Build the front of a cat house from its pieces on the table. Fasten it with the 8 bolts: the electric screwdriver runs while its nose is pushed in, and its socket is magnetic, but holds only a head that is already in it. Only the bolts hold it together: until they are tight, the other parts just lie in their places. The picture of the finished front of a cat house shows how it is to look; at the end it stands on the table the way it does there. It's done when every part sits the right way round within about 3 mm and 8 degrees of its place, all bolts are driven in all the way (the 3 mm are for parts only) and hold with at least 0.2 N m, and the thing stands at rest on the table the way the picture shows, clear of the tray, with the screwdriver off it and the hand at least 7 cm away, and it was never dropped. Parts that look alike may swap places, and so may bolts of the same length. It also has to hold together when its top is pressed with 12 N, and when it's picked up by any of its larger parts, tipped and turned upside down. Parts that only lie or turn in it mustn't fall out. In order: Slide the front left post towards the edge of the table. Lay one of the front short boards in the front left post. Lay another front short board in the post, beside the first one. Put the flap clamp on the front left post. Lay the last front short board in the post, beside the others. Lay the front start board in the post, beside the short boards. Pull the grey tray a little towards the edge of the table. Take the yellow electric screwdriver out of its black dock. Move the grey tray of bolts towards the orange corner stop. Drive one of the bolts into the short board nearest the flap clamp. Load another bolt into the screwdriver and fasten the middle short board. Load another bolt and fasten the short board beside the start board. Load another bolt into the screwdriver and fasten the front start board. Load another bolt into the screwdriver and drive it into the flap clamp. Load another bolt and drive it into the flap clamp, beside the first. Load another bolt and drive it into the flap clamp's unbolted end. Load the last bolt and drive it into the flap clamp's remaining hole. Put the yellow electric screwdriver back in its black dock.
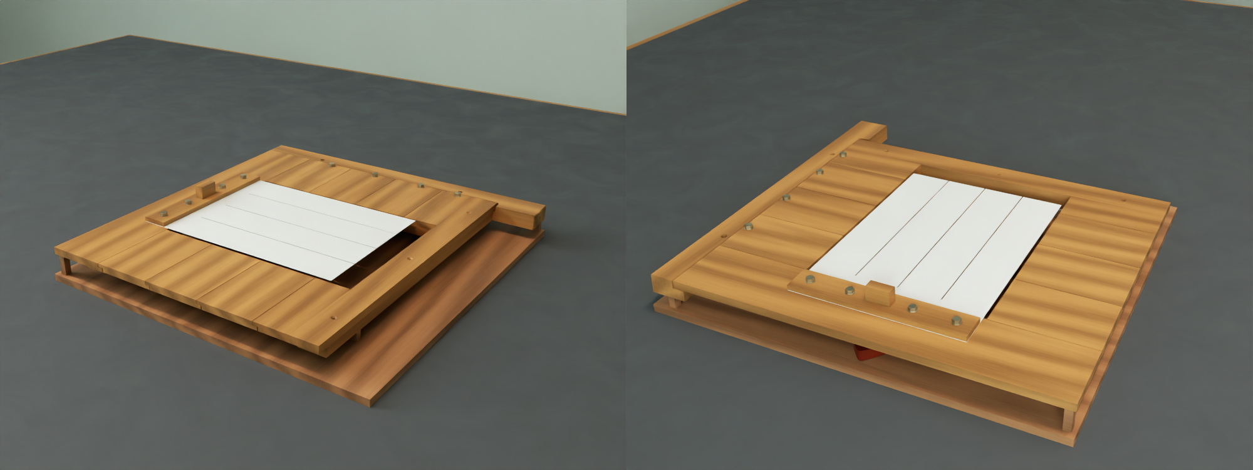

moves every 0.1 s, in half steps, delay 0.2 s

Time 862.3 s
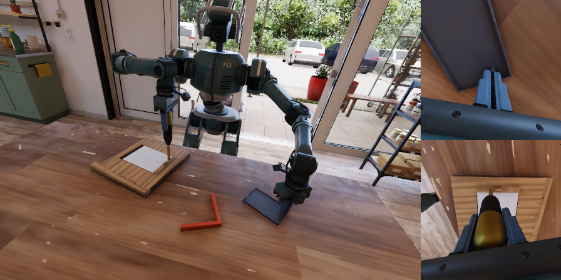C531 R463590419501600500477500403036e407542470 L574638364499600498597502525003e598574436

L497500512
L497500512
L498498510
L500498504500500500506
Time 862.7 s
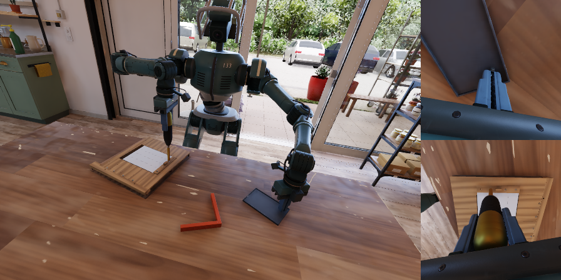C531 R463590419501600500477500403036e407543470 L573638367499600498597502525003e601575438

hold
hold
hold
L502500496
L502502496
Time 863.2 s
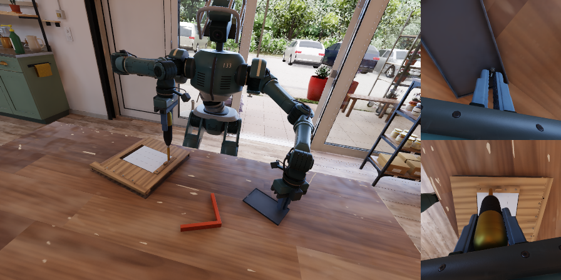C531 R463590419501600500477500403036e407543470 L573638368499600498597502525009e602575438

L499504497
L500504500
L500504500500500500503
L502502501500500500503
